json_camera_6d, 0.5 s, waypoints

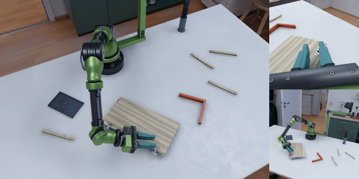R 70 211 949, 94 16 28, 6 76 -64, 26. Camera 967, 0 -59 -81
{"arm": {"position": [0.070, 0.211, 0.949], "rotation": [0.322, -0.627, -0.710, 0.062, 0.762, -0.644], "gripper": 0.026}}

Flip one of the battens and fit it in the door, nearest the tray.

{"arm": {"position": [-0.006, 0.184, 0.939], "rotation": [0.564, -0.739, -0.370, 0.452, 0.650, -0.610], "gripper": 0.035}}
